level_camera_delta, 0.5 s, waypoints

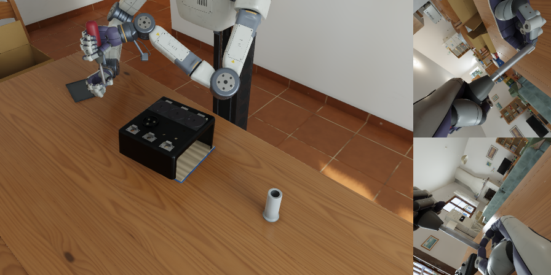R -357 691 1050, 62 -17 -77, -78 0 -63, 0, tips 18 39 106, 19 52 108, 7 45 63, -10 43 56, -22 42 51. L -393 544 1006, -56 8 -82, 81 -16 -57, 0, tips 37 -65 102, 20 -35 72, 6 -33 72, -8 -28 68, -21 -28 66. Base. Camera 1611, 0 66 75, 100 0 0

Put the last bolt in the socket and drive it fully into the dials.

R500500500t501505498i501494496r500500500l501499500 L498500500500500500500t497494496i502493479m500488484r497484487l498488480 B500500500
